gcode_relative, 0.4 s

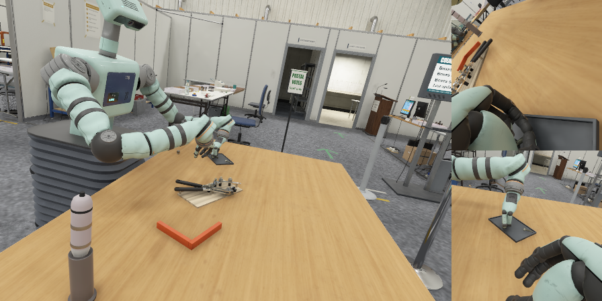R 477 -13 111, -45 27 -85, 50 87 1, 20, tips 13 23 104, 20 56 105, 5 56 105. L 477 275 3, 0 0 -100, 7 100 0, 0, tips 14 -34 90, 16 -45 91, 6 -38 52. Base. Camera 739 -944 449, -16 94 -30, 97 21 14

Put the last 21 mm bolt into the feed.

T1 G91 G1 X0.0 Y0.0 Z0.0 A0.0 B0.0 C0.0 S19.5
T2 G91 G1 X-2.9 Y-26.2 Z20.0 A-0.4 B-4.8 C-2.1 S0.0
